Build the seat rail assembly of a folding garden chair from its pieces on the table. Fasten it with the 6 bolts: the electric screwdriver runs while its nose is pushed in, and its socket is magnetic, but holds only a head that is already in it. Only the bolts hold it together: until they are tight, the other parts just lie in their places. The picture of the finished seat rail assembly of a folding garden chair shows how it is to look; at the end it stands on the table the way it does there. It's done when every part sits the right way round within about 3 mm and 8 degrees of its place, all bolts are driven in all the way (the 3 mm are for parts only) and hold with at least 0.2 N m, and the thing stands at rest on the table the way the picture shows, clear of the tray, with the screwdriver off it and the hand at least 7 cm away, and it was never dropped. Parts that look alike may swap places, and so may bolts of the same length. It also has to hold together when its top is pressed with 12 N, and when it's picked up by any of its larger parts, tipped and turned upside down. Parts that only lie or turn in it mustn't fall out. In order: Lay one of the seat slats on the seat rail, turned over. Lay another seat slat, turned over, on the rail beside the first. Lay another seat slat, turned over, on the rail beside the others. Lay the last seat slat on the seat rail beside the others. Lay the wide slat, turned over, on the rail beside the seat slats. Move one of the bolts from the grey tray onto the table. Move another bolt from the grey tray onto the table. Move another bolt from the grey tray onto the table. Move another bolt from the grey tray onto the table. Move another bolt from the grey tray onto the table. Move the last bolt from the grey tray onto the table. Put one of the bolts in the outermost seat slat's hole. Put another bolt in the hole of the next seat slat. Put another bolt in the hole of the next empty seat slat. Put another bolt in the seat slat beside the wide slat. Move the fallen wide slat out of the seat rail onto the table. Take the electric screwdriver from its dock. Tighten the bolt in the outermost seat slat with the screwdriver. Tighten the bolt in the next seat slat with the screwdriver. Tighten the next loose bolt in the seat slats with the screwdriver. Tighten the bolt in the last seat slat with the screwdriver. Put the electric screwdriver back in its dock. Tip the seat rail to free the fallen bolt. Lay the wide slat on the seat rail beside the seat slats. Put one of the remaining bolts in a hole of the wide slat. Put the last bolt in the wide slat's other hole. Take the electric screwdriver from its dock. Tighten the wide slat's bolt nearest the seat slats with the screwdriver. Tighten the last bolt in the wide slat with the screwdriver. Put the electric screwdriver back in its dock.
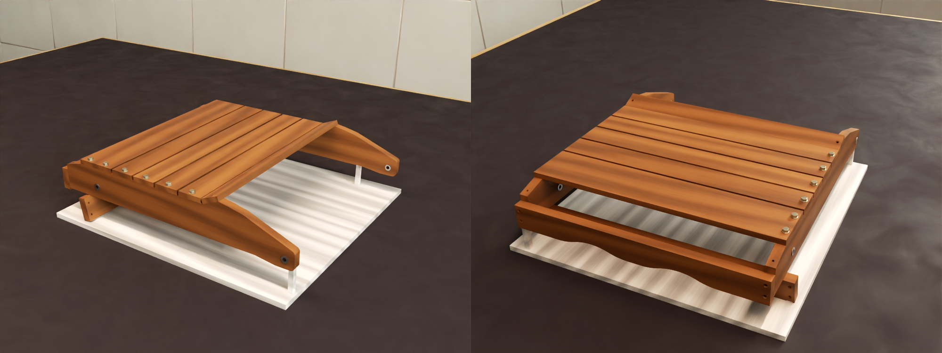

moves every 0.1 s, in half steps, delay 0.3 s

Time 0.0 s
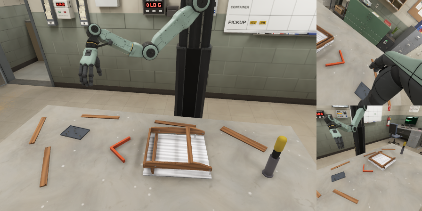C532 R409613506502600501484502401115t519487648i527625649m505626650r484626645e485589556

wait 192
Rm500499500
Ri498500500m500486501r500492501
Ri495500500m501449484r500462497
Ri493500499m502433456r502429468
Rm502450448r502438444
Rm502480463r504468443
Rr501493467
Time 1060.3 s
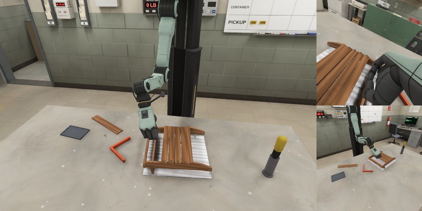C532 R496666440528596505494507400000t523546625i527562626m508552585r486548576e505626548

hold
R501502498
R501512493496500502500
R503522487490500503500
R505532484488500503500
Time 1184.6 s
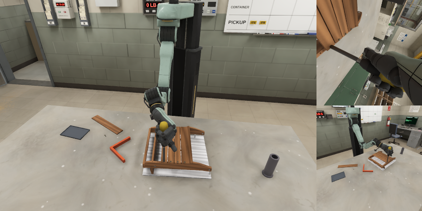C532 R497639393457535417590511458000t579615595i528540586m507537583r486533569e507653526

hold
hold
hold
hold
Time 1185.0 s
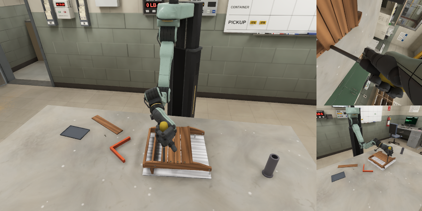C532 R497639393457535417590511458000t579615595i528540586m507537583r486533569e507653526

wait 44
R504510501500500503500
R512502504498500509500
R521496509495500516500
R533498513492500527500
R542500515489500532500
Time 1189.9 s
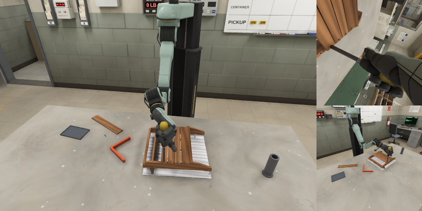C532 R497639393456535417590511457000t579615595i528540586m507537583r486533569e507653527

R545502518488500534500
R542504518488500534500
R533506513492500527500
R519502508495500516500
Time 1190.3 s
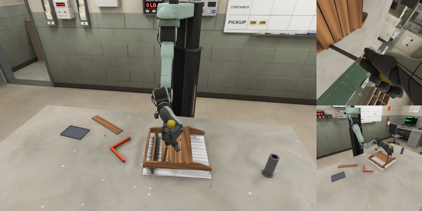C532 R504636395451521415587524456000t579615595i528540586m507537583r486533569e512656530

R507496503
R502488501
R504476501
R518468499
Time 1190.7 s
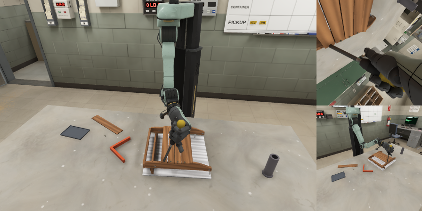C532 R511636398449505414581537454000t579615595i528540586m507537583r486533569e517659535

R551474497504500495500
R581482495505500491500
R596486495503500490500
R599488495503500490500
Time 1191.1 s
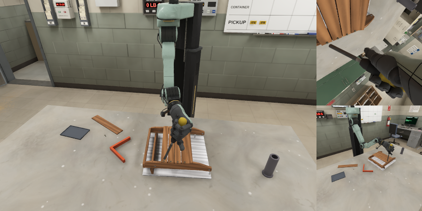C532 R513632398449505414581538454000t579615594i528540586m507537583r486533569e518658533

R599488495503500490500
R598490496506500489500
R598488496506500489500
R597488493503500490500
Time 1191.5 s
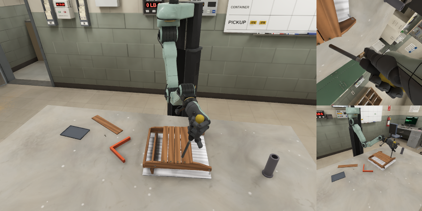C532 R532629396449510414583533455000t579615594i528540586m507537583r486533569e526656530

R597490493503500490500
R598490496504498488500
R597488498504498488500
R597488498505500491500
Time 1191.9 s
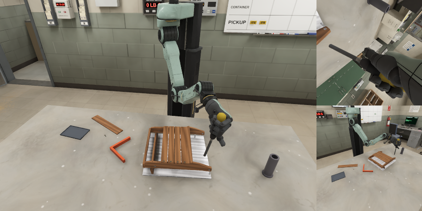C532 R554627395450516415585528455000t579615594i528540586m507537583r486533569e536651526

R598488496505500491500
R598488496504498488500
R596488495504498488500
R596488495504498488500
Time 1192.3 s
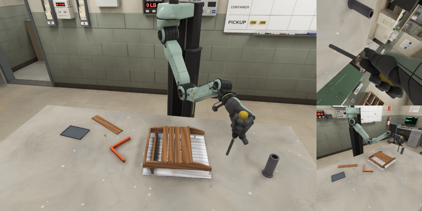C532 R573626394451522416586523455000t579615594i528540586m507537583r486533569e547645522

R598488496504498488500
R595490497503498490500m500502493
R583490495505498491500
R569492497505498491500
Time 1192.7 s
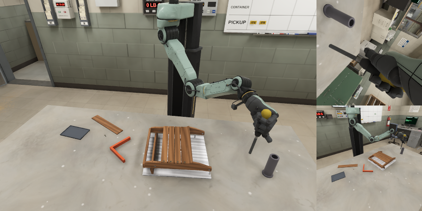C532 R598623392453528417588517456000t579615594i528540586m507537583r486533569e558636519

R547494499
R527496498501498496500
R511496499
hold
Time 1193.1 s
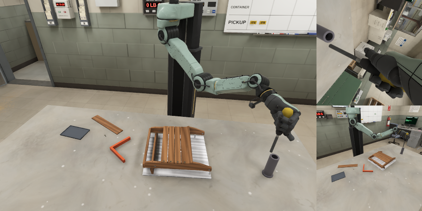C532 R617622391454533417589512456000t579615594i528540586m507537582r486533569e568625516

hold
hold
hold
hold
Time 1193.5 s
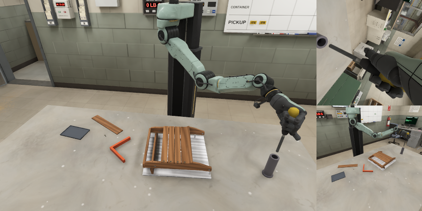C532 R621622391455534417589511456000t579615594i528540586m507537582r486533569e570622516

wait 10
R499506502
R497522500
R498540499
R500556500
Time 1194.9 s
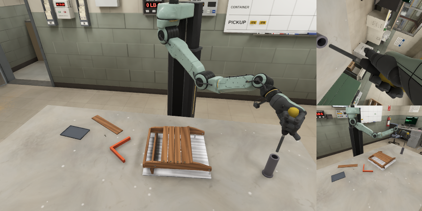C532 R621622391456534417589511457000t579615594i528540586m507537582r486533569e570623516

R500564500
R499564502
R499564502
R500562503
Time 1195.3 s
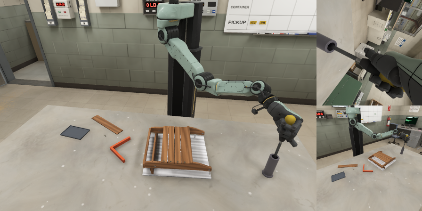C532 R620633390455534417589511456000t579615594i528540586m507537582r486533569e569625517

R500552503
R500538500
R500528500
R499524502
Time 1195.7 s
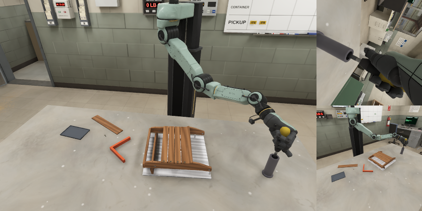C532 R620645390455534417589511456000t579615594i528540586m507537582r486533569e568628519

R499522502
R500518500
R500510500
hold
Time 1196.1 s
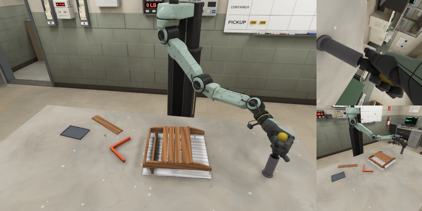C532 R620654390455534417589511456000t579615594i528540586m507537582r486533569e567629519

hold
hold
hold
R502502501499500502500i500500496m500501495r499502497
Ri500507511m500508512r500506513
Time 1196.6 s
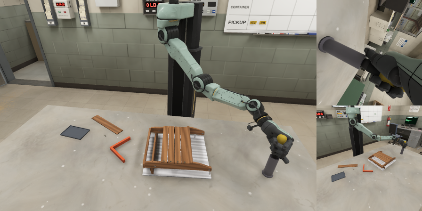C532 R620655390455534417589511456000t579616594i528540586m507537582r486533569e567629519

Ri501530531m500531538r499524540
Ri502550535m499556546r498555553
Ri502547524m500552533r499553538
Ri501526509m500534512r498538516
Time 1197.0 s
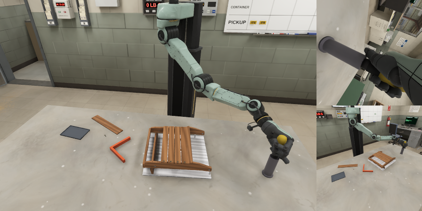C532 R620656390455534417589511456000t579616594i528541589m507538586r485533573e568628519

Rt502498500i501512502m500514502
hold
R497500500
Rt503498501
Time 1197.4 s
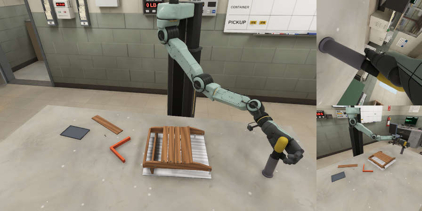C532 R621656390455534417589511456000t578615595i530593626m506598633r483592626e568628519

hold
Rt504498501
Rt503497501
hold
R499502504
R505502517
R514502537t503499501
R528498564t501500500
